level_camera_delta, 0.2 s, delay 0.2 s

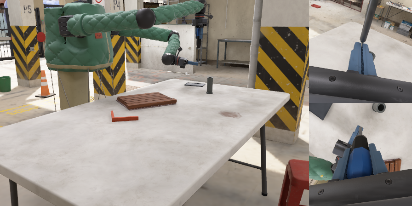R 306 87 2014, 0 100 0, 50 0 -87, 31. L 296 273 2016, 97 14 -18, -18 0 -98, 1. Base. Camera 470, 0 27 96, 100 0 0

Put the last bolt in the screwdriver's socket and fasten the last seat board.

R500500500500434499469 L500499500500500500499 B500500500
